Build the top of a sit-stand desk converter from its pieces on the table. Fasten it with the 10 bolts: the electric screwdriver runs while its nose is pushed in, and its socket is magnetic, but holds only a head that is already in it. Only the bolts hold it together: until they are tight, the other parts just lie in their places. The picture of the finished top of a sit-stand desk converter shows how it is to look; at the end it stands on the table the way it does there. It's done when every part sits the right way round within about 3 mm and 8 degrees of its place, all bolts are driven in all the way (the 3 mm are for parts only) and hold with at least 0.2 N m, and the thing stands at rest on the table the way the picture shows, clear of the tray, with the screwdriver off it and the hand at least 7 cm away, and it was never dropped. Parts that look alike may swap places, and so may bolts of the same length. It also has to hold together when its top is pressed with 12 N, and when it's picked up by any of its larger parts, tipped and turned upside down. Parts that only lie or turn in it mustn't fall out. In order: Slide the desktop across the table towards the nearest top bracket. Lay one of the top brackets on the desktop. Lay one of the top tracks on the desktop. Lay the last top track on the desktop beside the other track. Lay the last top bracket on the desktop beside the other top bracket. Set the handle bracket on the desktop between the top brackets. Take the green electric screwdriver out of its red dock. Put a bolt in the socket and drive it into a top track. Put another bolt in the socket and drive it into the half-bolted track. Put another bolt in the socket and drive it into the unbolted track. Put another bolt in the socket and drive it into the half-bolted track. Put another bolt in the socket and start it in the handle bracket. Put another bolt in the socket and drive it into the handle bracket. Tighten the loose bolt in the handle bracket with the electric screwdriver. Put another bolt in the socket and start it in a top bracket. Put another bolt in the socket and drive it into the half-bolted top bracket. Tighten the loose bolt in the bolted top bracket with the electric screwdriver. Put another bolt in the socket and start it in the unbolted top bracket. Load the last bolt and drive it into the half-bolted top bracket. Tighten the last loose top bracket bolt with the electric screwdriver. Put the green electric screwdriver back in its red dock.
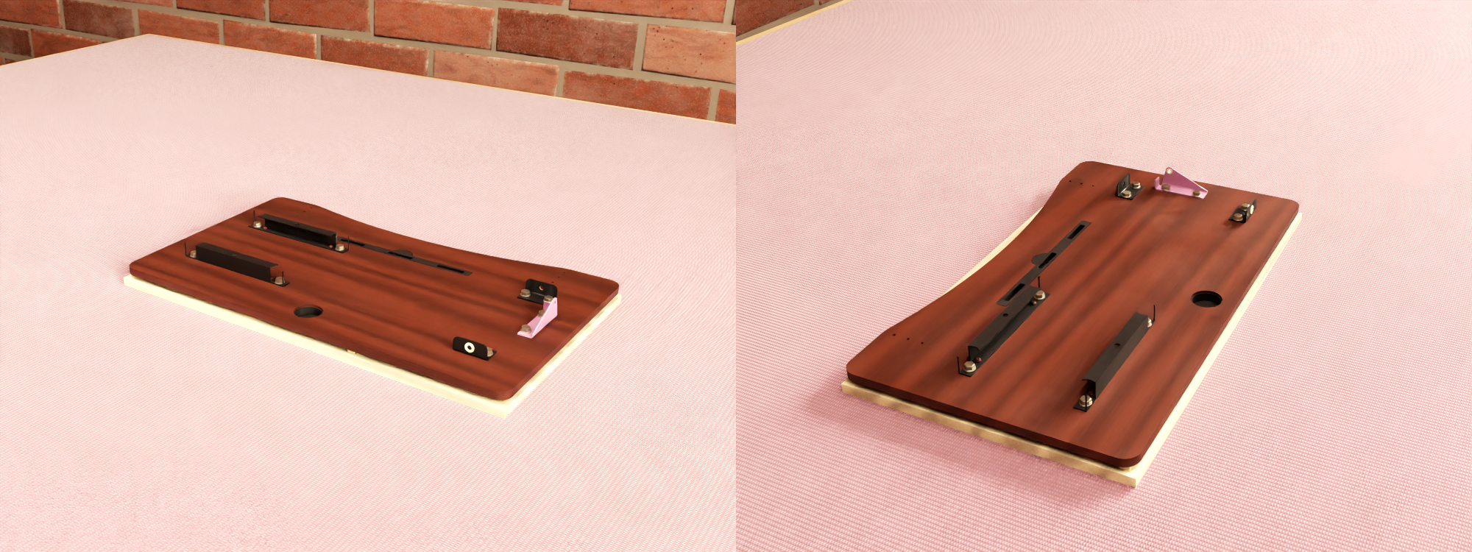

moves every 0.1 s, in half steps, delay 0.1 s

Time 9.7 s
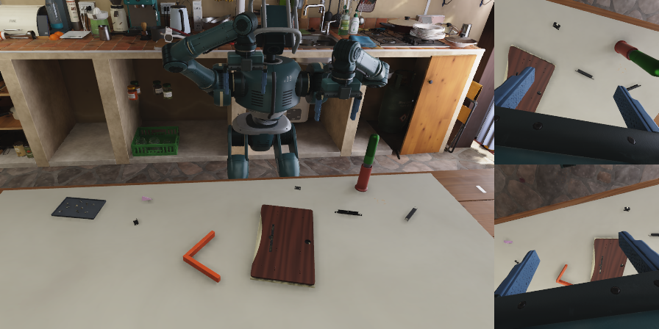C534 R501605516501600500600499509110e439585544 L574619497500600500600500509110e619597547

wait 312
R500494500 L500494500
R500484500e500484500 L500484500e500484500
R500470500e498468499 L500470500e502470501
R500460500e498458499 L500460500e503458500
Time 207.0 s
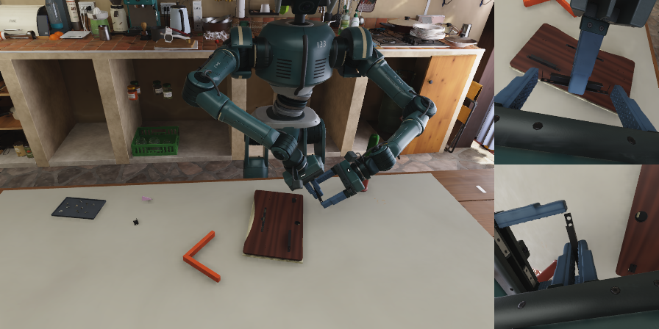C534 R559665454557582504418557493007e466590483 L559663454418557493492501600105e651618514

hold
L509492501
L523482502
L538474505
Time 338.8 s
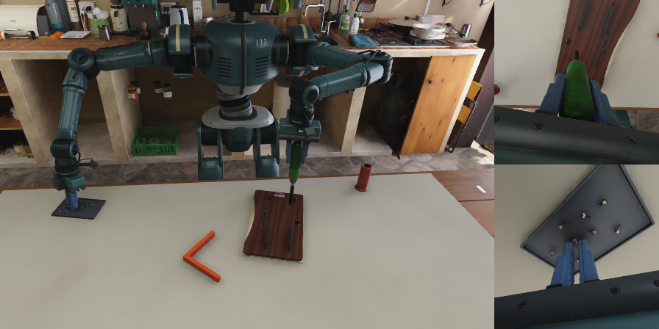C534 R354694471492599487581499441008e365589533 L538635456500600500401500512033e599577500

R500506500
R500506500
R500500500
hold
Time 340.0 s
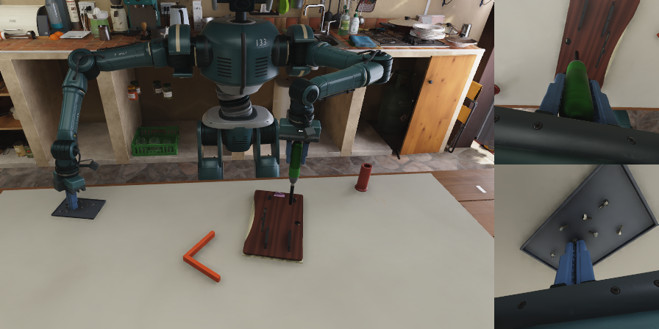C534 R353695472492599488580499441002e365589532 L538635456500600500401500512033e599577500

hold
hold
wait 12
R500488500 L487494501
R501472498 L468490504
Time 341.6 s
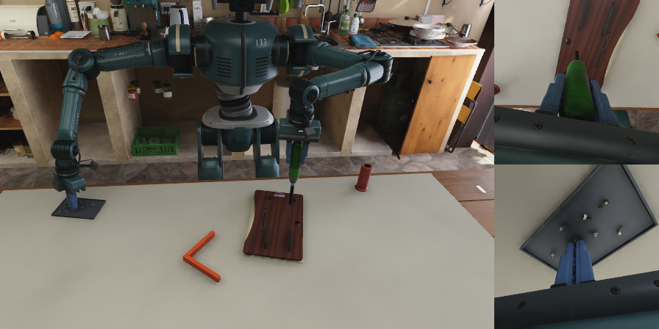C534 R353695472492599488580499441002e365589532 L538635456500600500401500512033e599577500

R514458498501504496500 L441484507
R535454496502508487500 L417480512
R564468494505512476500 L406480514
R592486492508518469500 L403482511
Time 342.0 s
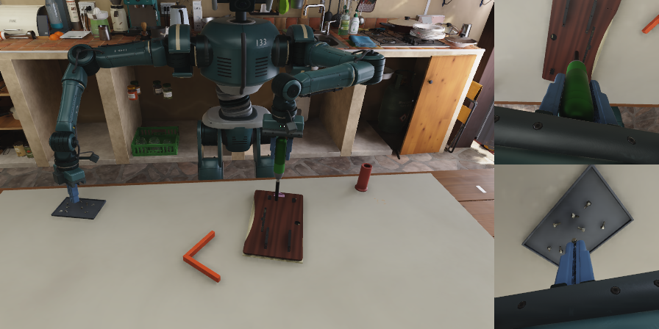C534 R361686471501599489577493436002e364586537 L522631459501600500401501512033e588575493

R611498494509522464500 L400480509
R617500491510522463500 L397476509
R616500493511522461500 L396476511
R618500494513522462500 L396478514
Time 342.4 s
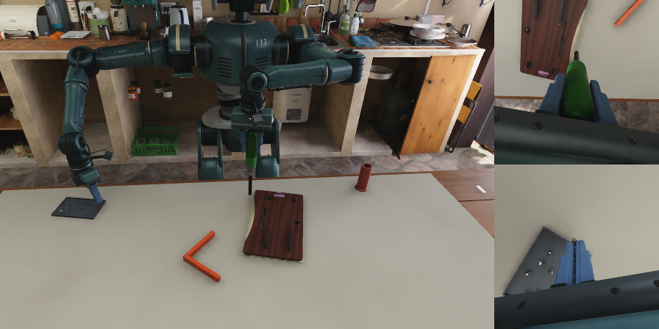C534 R385685469526596494561479424002e365588532 L500627461501600500401501512033e570573487

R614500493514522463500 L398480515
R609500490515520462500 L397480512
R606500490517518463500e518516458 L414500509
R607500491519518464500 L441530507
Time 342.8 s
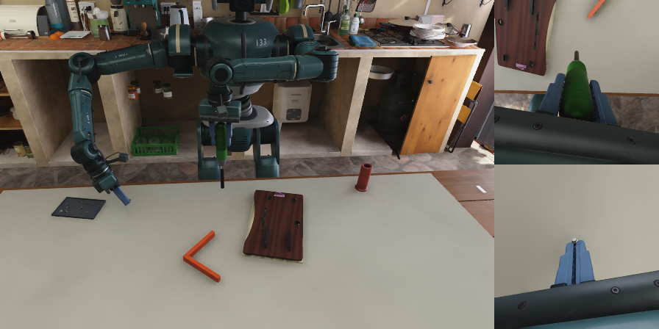C534 R406686467548588498545474414002e367591527 L481624463500600500401500512033e554572486

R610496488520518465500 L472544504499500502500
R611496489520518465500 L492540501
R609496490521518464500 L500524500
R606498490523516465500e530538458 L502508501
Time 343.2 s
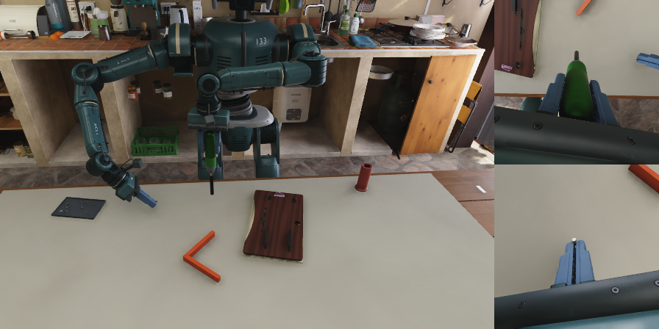C534 R432685464572570503524480405002e373598517 L475633464500600500401500512033e547575485

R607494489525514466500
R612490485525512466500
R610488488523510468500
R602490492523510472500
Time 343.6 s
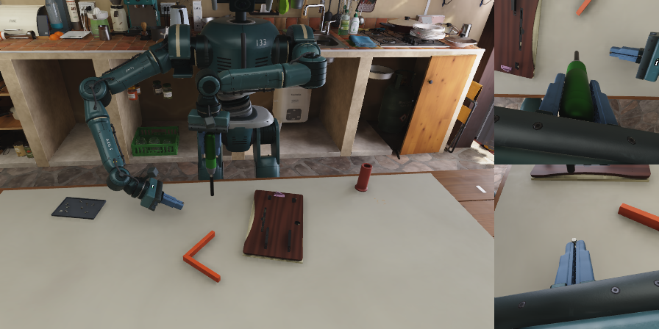C534 R453684462586551507513492401002e379605510 L475633464500600500401500512033e547576486

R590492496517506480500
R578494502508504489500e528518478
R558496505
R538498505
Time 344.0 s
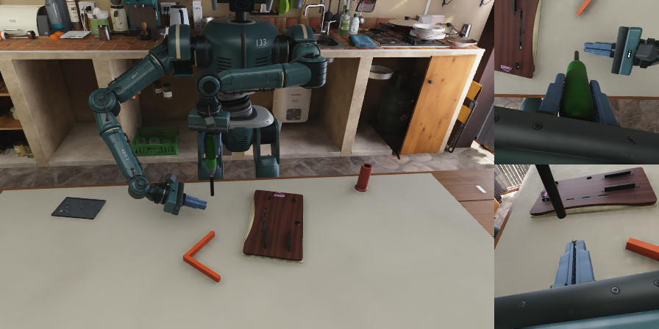C534 R471682461592539508508500400002e386612504 L475633464500600500401500512033e547576486

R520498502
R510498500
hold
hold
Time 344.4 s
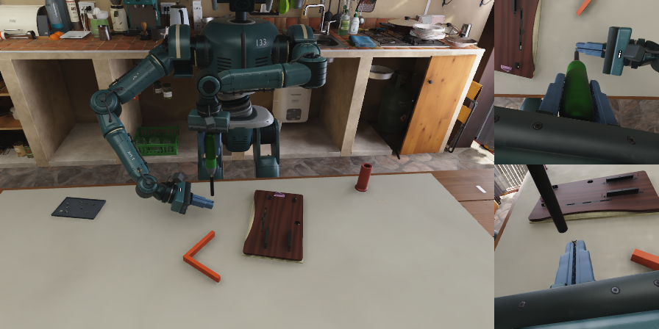C534 R475682462592539508508500400002e388613503 L475633464500600500401500512033e547576486

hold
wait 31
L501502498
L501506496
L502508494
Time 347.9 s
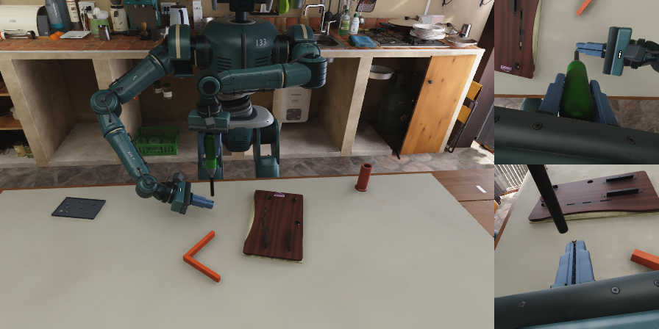C534 R475682462592539508508500400002e388613503 L475633464500600500401500512033e547576486

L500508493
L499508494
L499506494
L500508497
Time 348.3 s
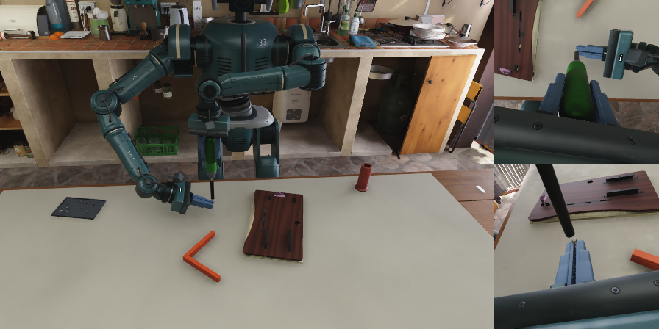C534 R475682462592539508508500400002e388613503 L475635462500600500401500512033e547578485

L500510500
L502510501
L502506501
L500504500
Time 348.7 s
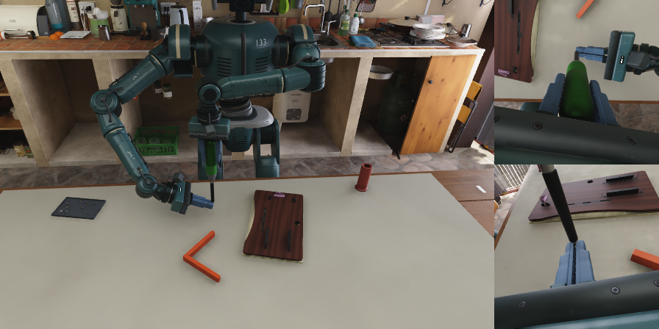C534 R475682462592539508508500400002e388613503 L475638462500600500401500512033e547579485

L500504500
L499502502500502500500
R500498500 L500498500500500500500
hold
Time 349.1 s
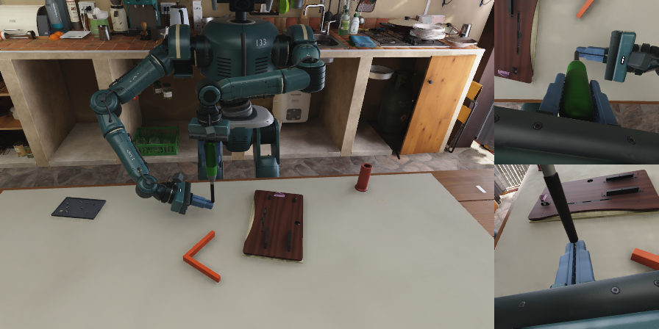C534 R475682462591540508508500400002e388613503 L475638462500600500401500512033e546579485

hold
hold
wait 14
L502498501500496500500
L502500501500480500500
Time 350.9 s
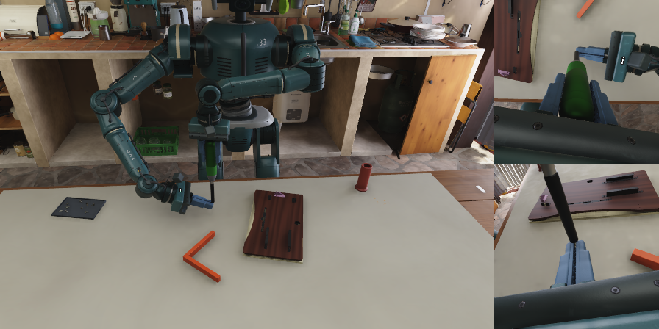C534 R475682462592540508508500400002e388613503 L475638462500600500401500511033e547579485

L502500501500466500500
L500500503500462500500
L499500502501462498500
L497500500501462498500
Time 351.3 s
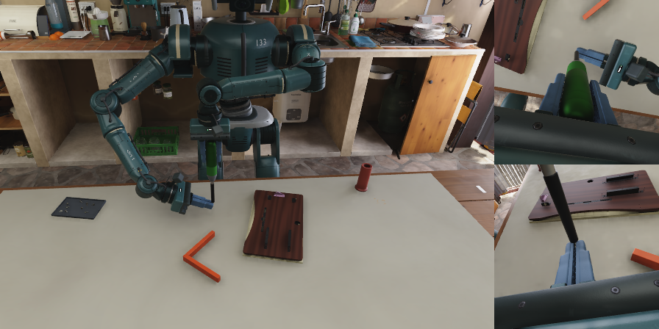C534 R475682462591540508508500400002e388613503 L475638462500600499401500488033e547579485

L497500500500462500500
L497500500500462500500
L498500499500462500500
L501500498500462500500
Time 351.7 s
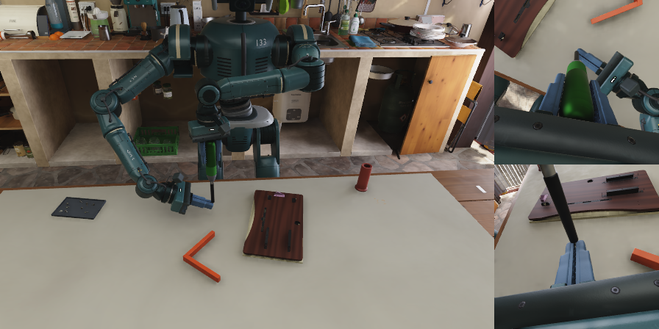C534 R475682462591540508508500400002e388613503 L475638462501600500408500461033e546578485

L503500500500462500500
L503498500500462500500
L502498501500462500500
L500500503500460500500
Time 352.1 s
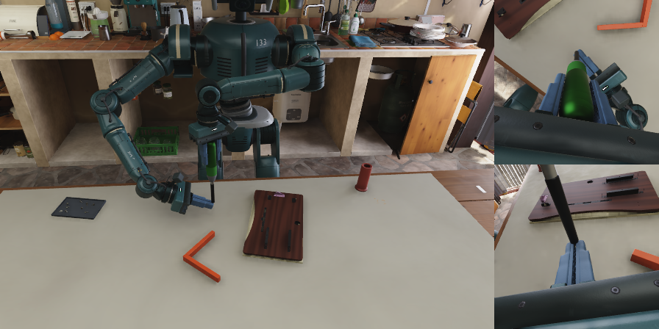C534 R475682462592539508508500400001e388613503 L475638462500600500423500436033e546578485

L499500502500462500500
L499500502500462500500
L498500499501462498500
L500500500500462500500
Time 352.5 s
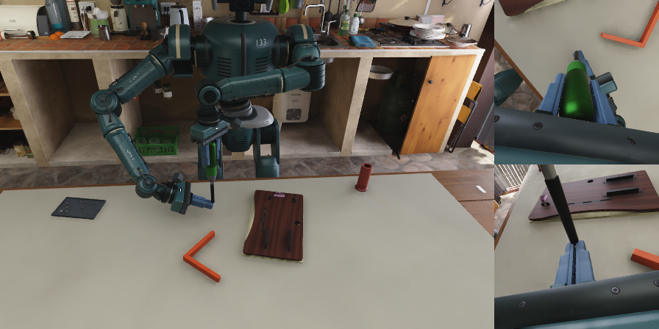C534 R475682462592540508508500400002e388613503 L475639462500600499444500417033e546578485

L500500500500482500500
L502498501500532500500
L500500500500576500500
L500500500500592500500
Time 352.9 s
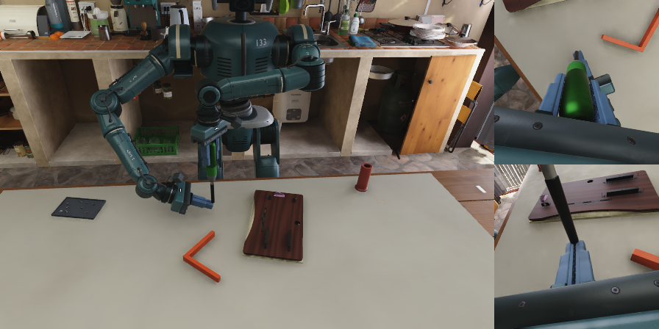C534 R475682462592540508508500400002e388613503 L475639462500600499440500420033e546578485

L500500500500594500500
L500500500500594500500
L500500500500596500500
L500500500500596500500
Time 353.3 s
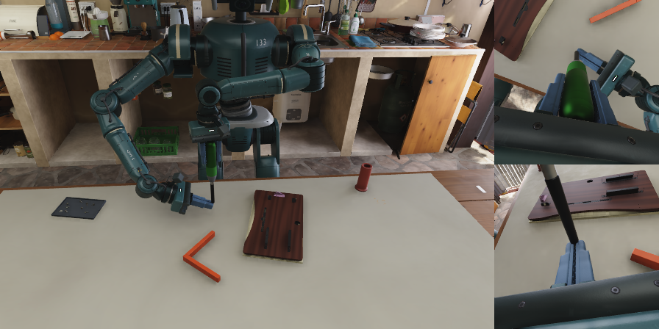C534 R475682462591540507508500400001e388613503 L475639462500600500401500486033e546579485

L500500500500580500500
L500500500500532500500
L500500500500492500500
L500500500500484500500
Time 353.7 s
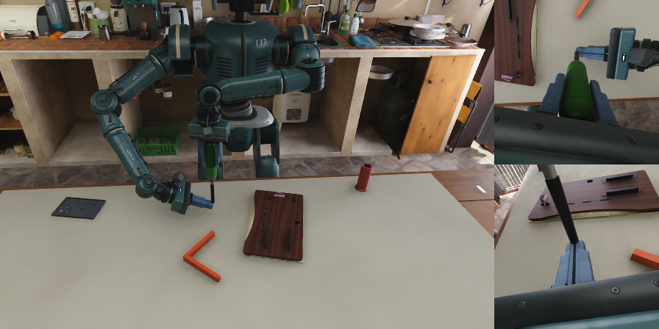C534 R475682462591540507508500400002e388613503 L475639462500600500401500515033e546579485

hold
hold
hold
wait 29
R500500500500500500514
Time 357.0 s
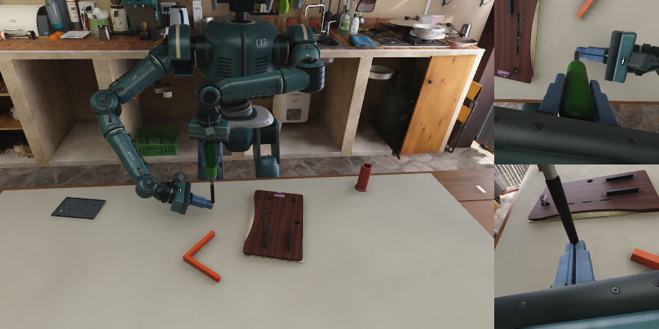C534 R475682462591540507508500400002e388613503 L475639462500600500401500512033e546579485

R500500500500500500510
L499498502
hold
hold
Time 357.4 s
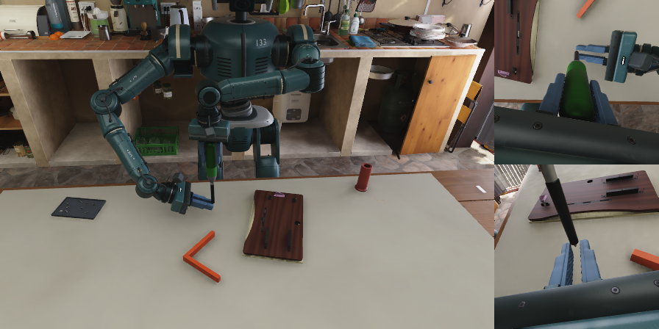C534 R475682461591540507508500400012e388613503 L475639462500600500401500512033e546579485

L503486500
L510474497
L539476491
L571490484
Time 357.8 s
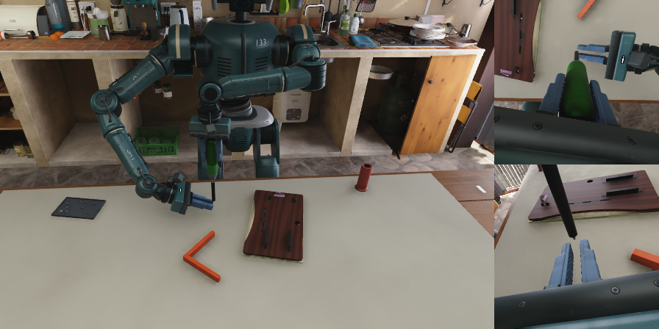C534 R475682462591540507508500400012e388613503 L477636462500600500401500513033e547578485

R498502499 L591500477
R498502496499500504500 L596504476
R524502495499500512500 L596506473
R560500492498500516500 L596504473
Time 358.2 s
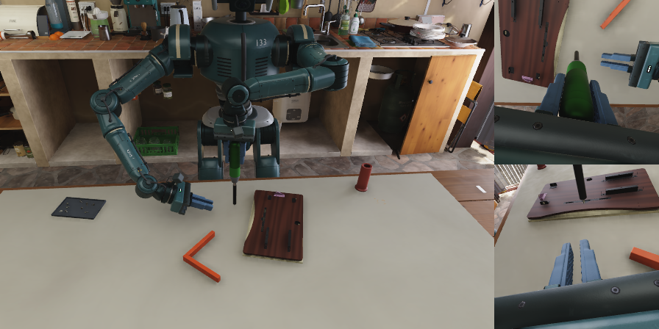C534 R475682461591542507508500400012e388613503 L496636457500600500401500512033e563577486

R585500492499500519500 L599502473
R590500496498500523500 L599502476
R588502497498500523500 L598502477
R590504496496500522500e579460436 L598502477
